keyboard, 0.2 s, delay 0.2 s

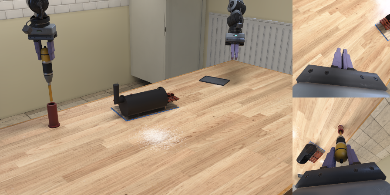R -389 349 1283, 1 99 11, -100 0 9, 35. L 449 474 1705, -10 77 -62, -98 1 18, 8. Base. Camera 647, 0 38 93, 100 1 0

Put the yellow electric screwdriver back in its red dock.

R> f19 x35
